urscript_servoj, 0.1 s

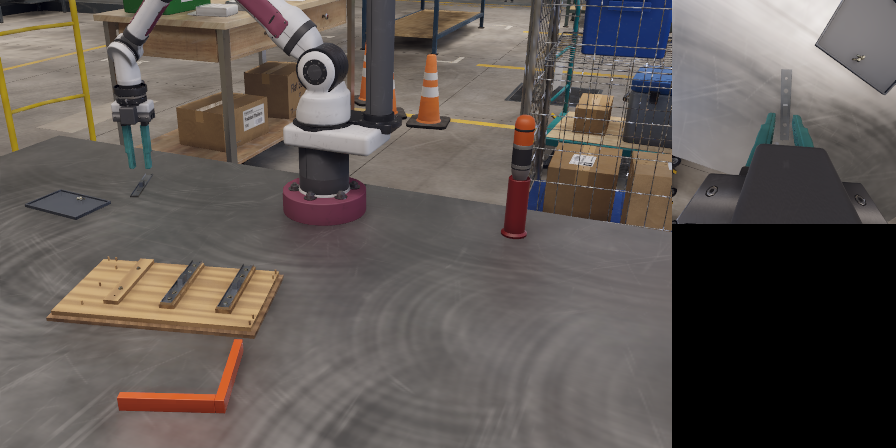R joints 84 43 96 -13 48 -118, 47 -430 815, 0 0 -100, 38 -93 0, 24. Camera 1176 582 1318, -82 -39 -41, -42 91 -1
servoj([1.4580, 0.7473, 1.6800, -0.2259, 0.8327, -2.0563])
rq_move(177)

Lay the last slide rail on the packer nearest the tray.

servoj([1.4606, 0.7757, 1.6647, -0.2100, 0.8197, -2.1302])
